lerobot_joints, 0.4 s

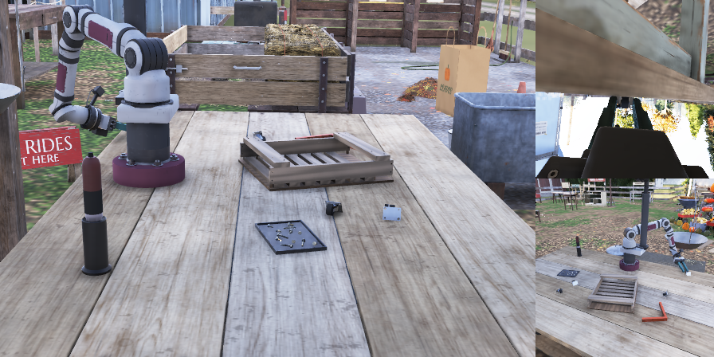R joints -133 72 89 -104 85 -46, -109 444 16, 73 59 -35, -63 78 0, 23. Camera 271 -1607 475, 1 96 -28, 100 0 2
{"j1.pos": -133.5, "j2.pos": 71.7, "j3.pos": 88.7, "j4.pos": -103.6, "j5.pos": 85.1, "j6.pos": -45.8, "grip.pos": 29}

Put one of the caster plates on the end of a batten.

{"j1.pos": -132.6, "j2.pos": 72.1, "j3.pos": 88.4, "j4.pos": -104.3, "j5.pos": 84.6, "j6.pos": -45.7, "grip.pos": 29}
